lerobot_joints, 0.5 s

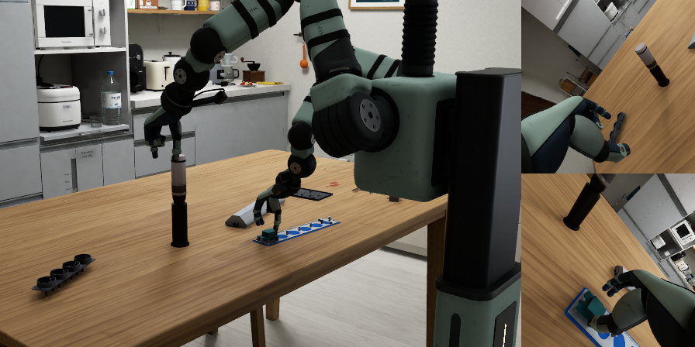R joints 109 3 40 109 49 33 17, 490 -72 808, 2 1 -100, 100 -9 2, 43, tips 12 11 105, 20 67 105, 5 67 105, -8 34 55. L joints 156 -14 -39 124 -41 -3 -8, 470 293 1047, 0 0 -100, -100 0 0, 32, tips 12 -9 104, 13 -70 106, 5 -37 62, -9 -34 56. Torso joints 715. Base. Camera -567 1207 1326, 63 -74 -23, -76 -65 1
{"right_j1.pos": 109.1, "right_j2.pos": 3.3, "right_j3.pos": 40.5, "right_j4.pos": 108.9, "right_j5.pos": 48.9, "right_j6.pos": 32.7, "right_j7.pos": 16.8, "right_grip.pos": 54, "right_thumb_x.pos": 12.2, "right_thumb_y.pos": 11.4, "right_thumb_z.pos": 104.5, "right_index_x.pos": 19.8, "right_index_y.pos": 67.1, "right_index_z.pos": 105.5, "right_middle_x.pos": 5.3, "right_middle_y.pos": 67.5, "right_middle_z.pos": 105.2, "right_ring_x.pos": -8.2, "right_ring_y.pos": 33.7, "right_ring_z.pos": 55.0, "left_j1.pos": 156.0, "left_j2.pos": -14.4, "left_j3.pos": -39.5, "left_j4.pos": 124.4, "left_j5.pos": -40.5, "left_j6.pos": -2.6, "left_j7.pos": -7.9, "left_grip.pos": 40, "left_thumb_x.pos": 12.4, "left_thumb_y.pos": -8.5, "left_thumb_z.pos": 104.4, "left_index_x.pos": 12.9, "left_index_y.pos": -70.1, "left_index_z.pos": 105.6, "left_middle_x.pos": 5.2, "left_middle_y.pos": -36.9, "left_middle_z.pos": 62.1, "left_ring_x.pos": -8.6, "left_ring_y.pos": -34.1, "left_ring_z.pos": 55.6, "t1.pos": 714.9, "forward.pos": 0.0, "left.pos": 0.0, "turn_left.pos": 0.0}

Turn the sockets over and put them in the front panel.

{"right_j1.pos": 115.8, "right_j2.pos": 5.0, "right_j3.pos": 43.1, "right_j4.pos": 113.1, "right_j5.pos": 51.4, "right_j6.pos": 28.3, "right_j7.pos": 18.2, "right_grip.pos": 54, "right_thumb_x.pos": 12.4, "right_thumb_y.pos": 11.2, "right_thumb_z.pos": 104.5, "right_index_x.pos": 19.8, "right_index_y.pos": 67.4, "right_index_z.pos": 105.5, "right_middle_x.pos": 5.2, "right_middle_y.pos": 67.6, "right_middle_z.pos": 105.2, "right_ring_x.pos": -8.3, "right_ring_y.pos": 33.6, "right_ring_z.pos": 55.1, "left_j1.pos": 155.9, "left_j2.pos": -14.4, "left_j3.pos": -39.4, "left_j4.pos": 124.3, "left_j5.pos": -40.5, "left_j6.pos": -2.6, "left_j7.pos": -7.9, "left_grip.pos": 40, "left_thumb_x.pos": 12.5, "left_thumb_y.pos": -9.2, "left_thumb_z.pos": 104.4, "left_index_x.pos": 12.9, "left_index_y.pos": -70.0, "left_index_z.pos": 105.7, "left_middle_x.pos": 5.2, "left_middle_y.pos": -36.9, "left_middle_z.pos": 62.2, "left_ring_x.pos": -8.6, "left_ring_y.pos": -34.1, "left_ring_z.pos": 55.7, "t1.pos": 714.8, "forward.pos": 0.0, "left.pos": -0.2, "turn_left.pos": 0.0}
